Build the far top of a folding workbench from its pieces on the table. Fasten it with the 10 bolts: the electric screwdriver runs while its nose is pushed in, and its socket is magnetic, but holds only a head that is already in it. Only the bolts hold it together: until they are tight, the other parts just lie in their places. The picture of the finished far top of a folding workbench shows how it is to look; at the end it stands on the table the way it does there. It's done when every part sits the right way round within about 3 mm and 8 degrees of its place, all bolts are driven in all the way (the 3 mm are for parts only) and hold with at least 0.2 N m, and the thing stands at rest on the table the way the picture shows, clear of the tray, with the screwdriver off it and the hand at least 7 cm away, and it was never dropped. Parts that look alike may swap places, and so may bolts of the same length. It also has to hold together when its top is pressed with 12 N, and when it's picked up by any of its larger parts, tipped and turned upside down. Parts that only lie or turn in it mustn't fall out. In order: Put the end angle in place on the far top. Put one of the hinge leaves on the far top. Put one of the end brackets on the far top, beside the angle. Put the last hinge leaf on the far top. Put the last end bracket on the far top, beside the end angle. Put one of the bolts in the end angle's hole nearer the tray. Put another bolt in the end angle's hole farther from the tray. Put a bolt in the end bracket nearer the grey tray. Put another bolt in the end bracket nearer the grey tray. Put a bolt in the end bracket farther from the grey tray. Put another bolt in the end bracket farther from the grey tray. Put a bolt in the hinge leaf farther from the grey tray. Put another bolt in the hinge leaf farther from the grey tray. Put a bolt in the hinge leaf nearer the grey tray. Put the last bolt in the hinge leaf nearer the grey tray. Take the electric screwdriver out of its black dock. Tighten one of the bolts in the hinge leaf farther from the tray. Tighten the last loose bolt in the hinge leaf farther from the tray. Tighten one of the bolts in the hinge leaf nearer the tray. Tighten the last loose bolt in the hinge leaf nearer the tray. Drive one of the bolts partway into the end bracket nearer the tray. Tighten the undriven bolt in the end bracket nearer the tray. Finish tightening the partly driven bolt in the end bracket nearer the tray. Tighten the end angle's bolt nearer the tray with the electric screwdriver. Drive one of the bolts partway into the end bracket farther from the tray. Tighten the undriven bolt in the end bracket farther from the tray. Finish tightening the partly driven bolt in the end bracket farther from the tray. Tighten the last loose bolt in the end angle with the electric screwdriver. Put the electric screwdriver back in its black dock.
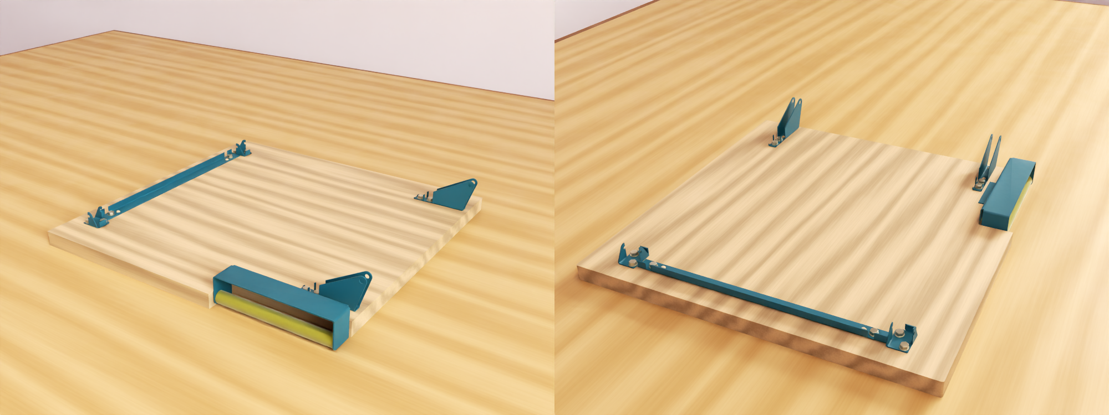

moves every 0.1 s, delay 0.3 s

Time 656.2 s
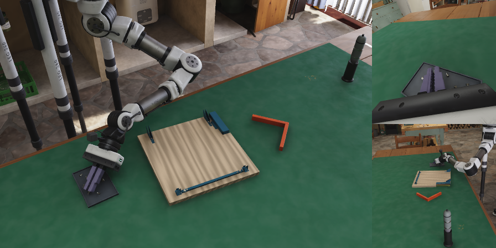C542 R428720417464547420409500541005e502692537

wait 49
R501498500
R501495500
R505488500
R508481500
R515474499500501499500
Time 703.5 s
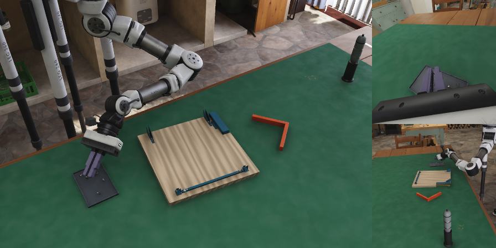C542 R430708421467550420407497537006e504689540

R544504496531487508500
R545505496531485506500
R545504496531484505500
R545502497531483503500
R545503497531483501500
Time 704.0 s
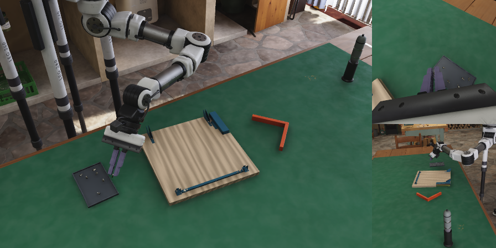C542 R450705419470575442405475516006e510666533

R546502497531482499500
R546502498530481498500
R545503498528482496500
R542507497524484495500
R536510497519488495500
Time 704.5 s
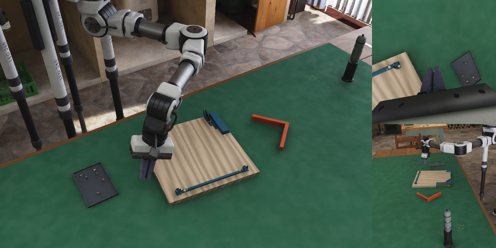C542 R473706417477596482408473472006e506651516

R529514498513492495500
R521515498507495496500
R513514498503498498500
R507510499
R503506499
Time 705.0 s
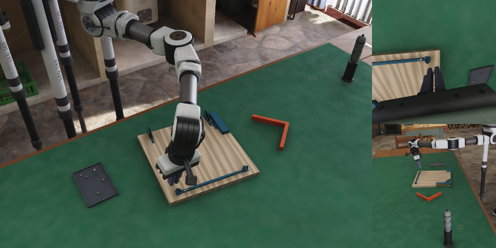C542 R492709416484598514418495443006e494647497

hold
hold
hold
hold
hold
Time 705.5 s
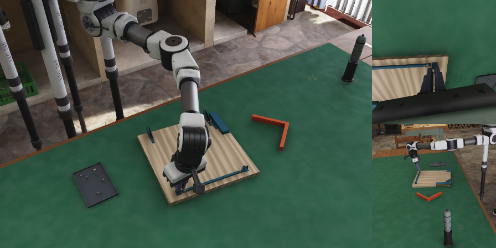C542 R496713415485597517419498442006e492649494

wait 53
R502502498
R503505496
R503508495
R503509495
R502507497
R501505499
R500503500
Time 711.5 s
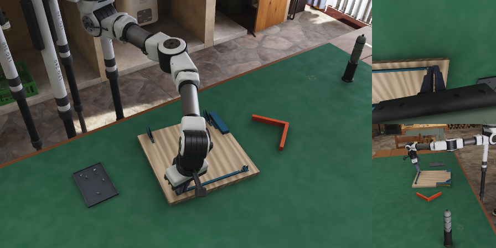C542 R497715413485597517419498442006e491650493

hold
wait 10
R500500499
hold
hold
hold
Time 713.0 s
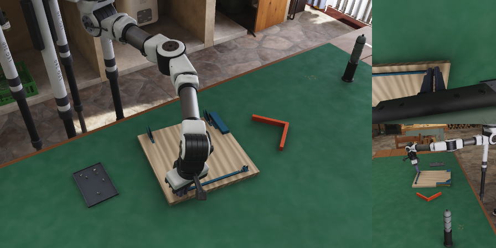C542 R498717413485598517419498442006e490652491

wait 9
R500501500
R500503500
hold
hold
hold
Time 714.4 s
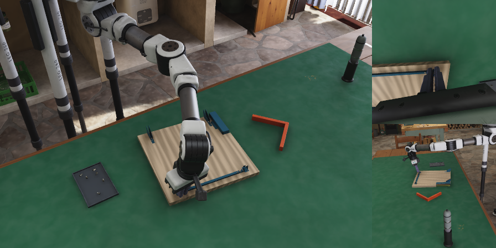C542 R498718413485597517419498442006e490652491

hold
hold
hold
hold
hold
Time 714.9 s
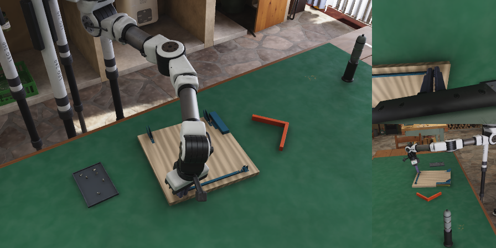C542 R498718413485597517419498442006e489652491

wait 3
R500500500500500500514
R500500500500500500505
hold
hold
R500500500500500500497
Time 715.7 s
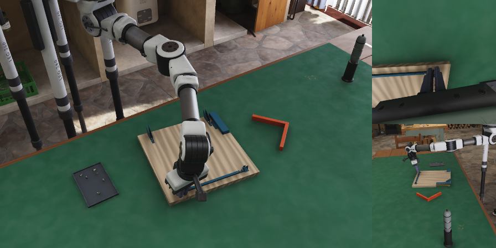C542 R498718413485598517419498442006e489652491

R500500500500500500497
hold
R500500500500500500497
hold
hold
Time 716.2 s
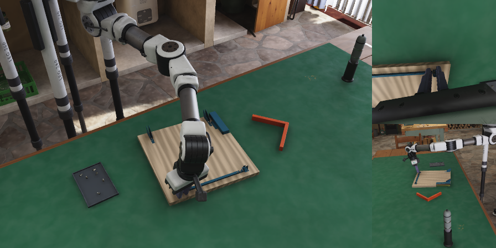C542 R498718413485597517419498442017e489652491

hold
R500500500500500500497
hold
hold
hold
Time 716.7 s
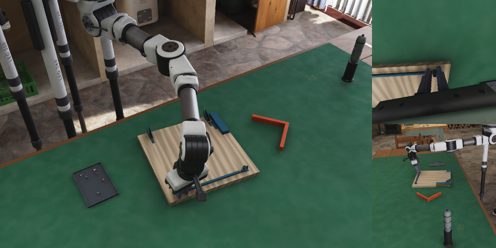C542 R498718413485597517419498442014e489652491

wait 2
R500499500
R499494501
R499488501
R498484503
R498484504
R498490503
hold
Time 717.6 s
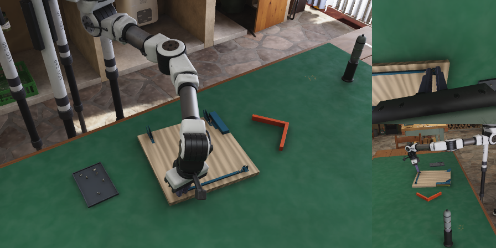C542 R497716413485598517419498442011e490651492

hold
hold
hold
hold
hold
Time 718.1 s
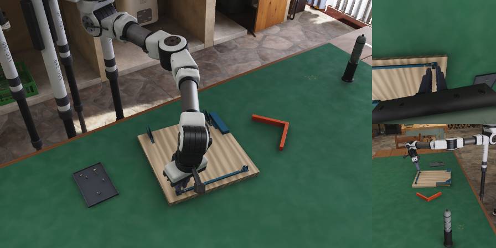C542 R496712414485597517419498442011e491648493

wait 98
R500498500
R500496500
R500494500
R501494500
R500494500
R500495500
hold
R500499500
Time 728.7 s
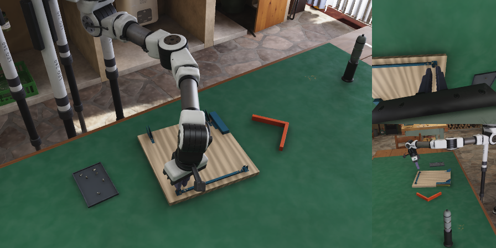C542 R497710414485598517419498442011e491647493

hold
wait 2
B501497500
B502490500
B503481500
B505472500
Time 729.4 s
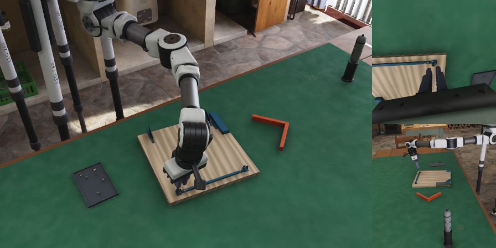C542 R497708414485598517419498442011e491647493

B506465500
B507462500
B507462500
B507464500
B506469501
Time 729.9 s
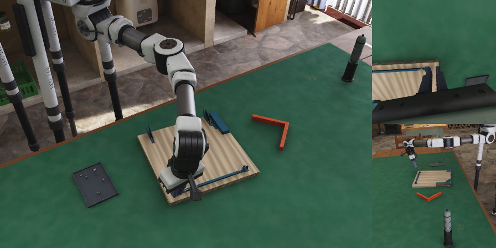C542 R493708404485598516419498442011e488647483

B504476501
B502484500
hold
hold
hold
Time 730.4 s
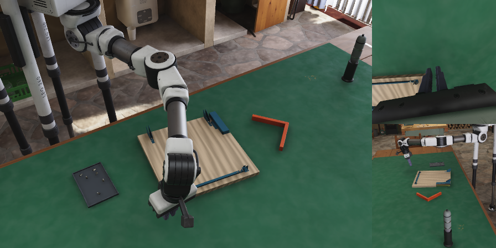C542 R489708387485597517419498442011e483647467

hold
hold
R500500500
hold
hold
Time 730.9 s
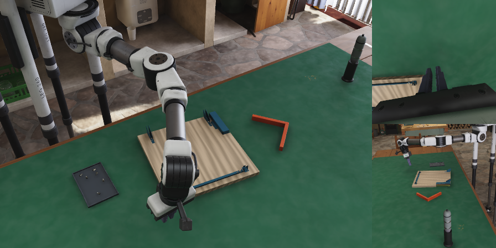C542 R488708386485598517419498442011e483647465

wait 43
R499499500500501500506
R497497502500503501500
R494496503500506503500
R492495505500511506500
R488496507499517509500
R486497509499523511500
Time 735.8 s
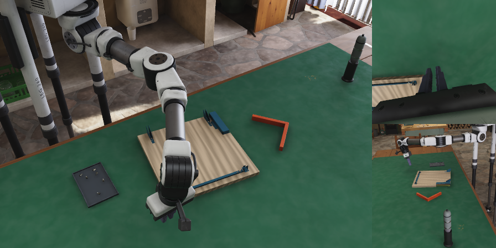C542 R487708386485597517418497443011e483647465

R484498510498527514500
R483498509497529515500
R484499509496529516500
R483499509495529517500
R483499509494528518500
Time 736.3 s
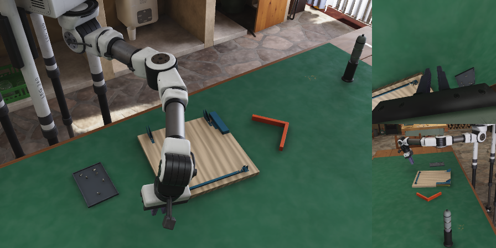C542 R481706390476595522406482472017e484648466

R483499510494527518500
R484499510493527518500e501503501
R484499509491527518500e501499501
R484498509490526519500e501498501
R483497509490525519500
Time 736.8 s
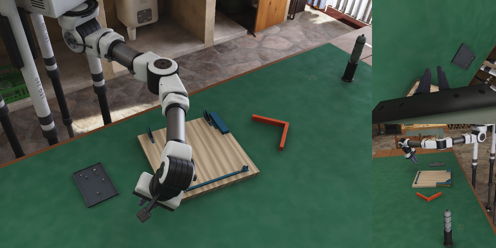C542 R473705395461587529414454522017e484653467

R483501510490525519500e501503501
R484499509489524520500
R485497509488523521500e501503502
R484497509486522522500
R484499509486522521500e501505502
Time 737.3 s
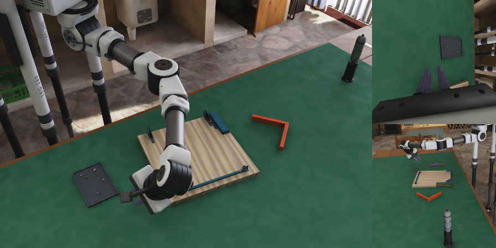C542 R464705400449578536453439564017e485653468

R484500509486521521500e501505502
R484497508485520522500
R484497509484519523500e502511504
R484499510483518522500e502509504
R485499509484517522500
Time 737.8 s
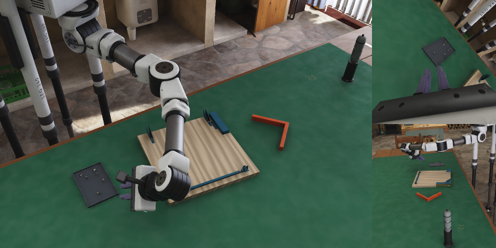C542 R457704404437566542505449586017e485656469

R484500509485515520500
R484508509487512517500
R485513509490508513500
R485520509494505508500
R485525509e502515506
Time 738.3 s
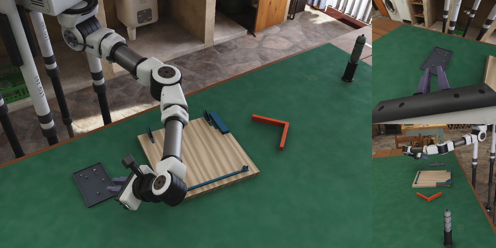C542 R448703409428552547546484588017e486662471

R486525508499501501500
R490520507
R493514505
R495509503
R498505501
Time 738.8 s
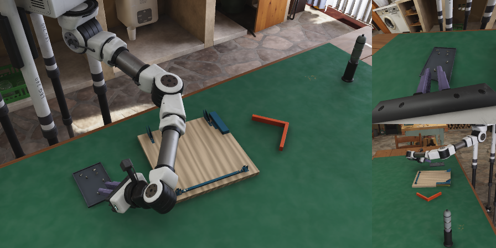C542 R441713413426547548554499584017e486671474

hold
R500500500
hold
hold
hold
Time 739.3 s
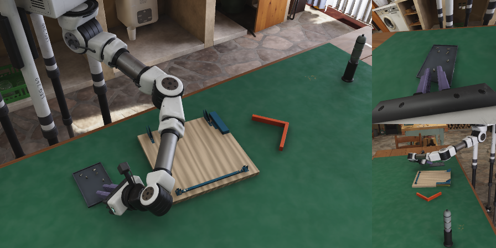C542 R439717415426547548554500584017e486674475

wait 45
R500500500500499500497
R498501501500498500500
R495502502500496500507
R493504503500494500500
R493504503500493500500
R495505502500495500500
R497505501500497500500
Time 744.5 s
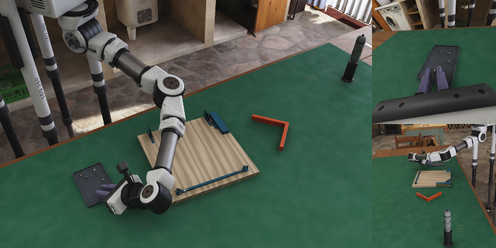C542 R437718415424547545551500586014e487674477

R499505500
hold
hold
R500500500
hold
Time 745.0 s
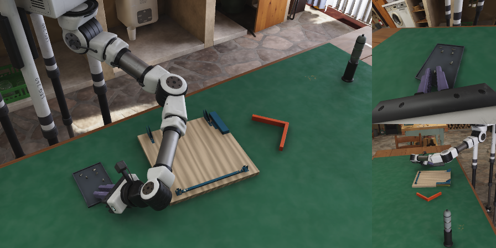C542 R436720416421547540545499589014e489676481

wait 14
R500500500500500500497
hold
hold
hold
R500500500500500500497
hold
R500500500500500500497
hold
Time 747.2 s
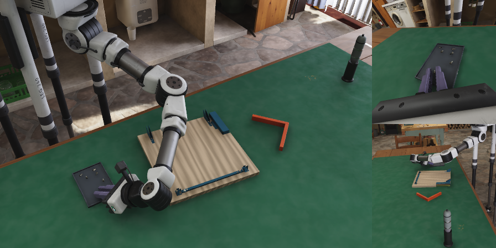C542 R436720416422547540545500589006e489676481

hold
R500500500500500500508
hold
hold
hold
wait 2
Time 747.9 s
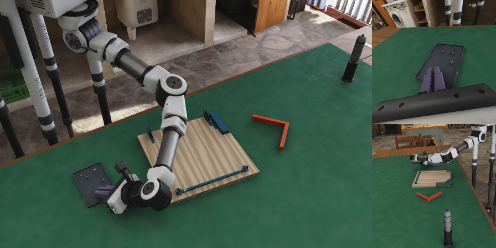C542 R436720416422547540545500589005e489676481

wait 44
R500498500
R501495500
R505487501
R509480502
R516473504
R522469506499500499500e511479509
R531472508496501496500
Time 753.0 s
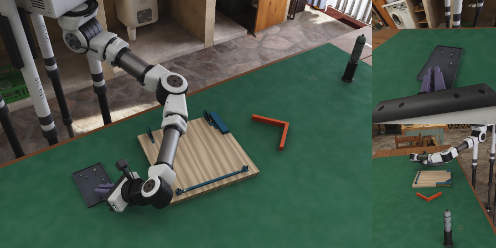C542 R437717416422547540545500589006e490675481

R539479510493502492500
R546488510490502489500
R551495510487503486500
R554501510486503485500
R555503511485504483500
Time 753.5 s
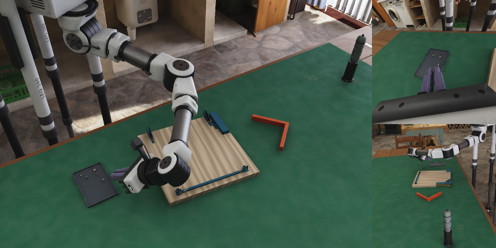C542 R451704420426556537547502588006e495666487

R555504511486505483500
R555503512486505483500
R556503512486505483500e508482529
R557503512486505482500
R557502511487505482500
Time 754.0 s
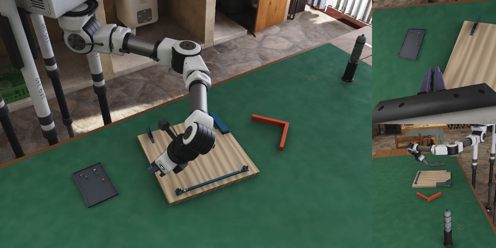C542 R479705425447581524554510583006e501656499

R556501511488505482500
R557501511488505481500
R557501511488506481500
R557501511488506481500
R555501511489506481500
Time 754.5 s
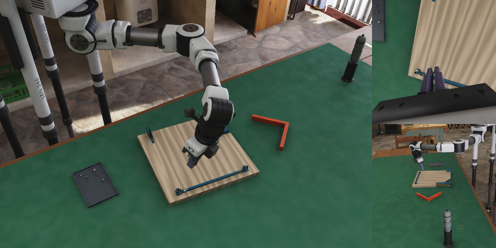C542 R508706431476597507565511575006e504649514

R552503510491505483500
R547507509492504486500
R538512508494503489500
R529515507496502493500
R518514504498501496500
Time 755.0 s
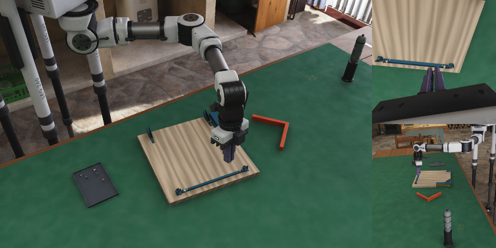C542 R536707436506599489574503567006e505647528

R510511503
R503507501
hold
hold
hold
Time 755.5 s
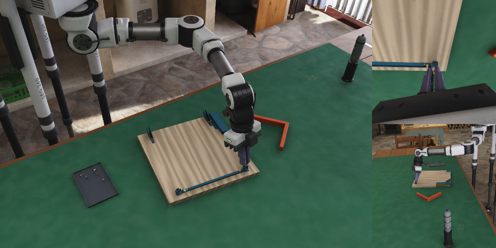C542 R547713438515598484576499565006e505651532

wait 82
R500501501
R498504503502500502500
R496507505502500503500
R496508504502500503500
R497508503
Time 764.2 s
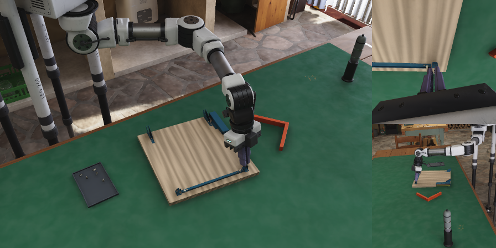C542 R547714439515598484576499565006e505651532

R499506501501500501500
R500504501
R500502500
hold
hold
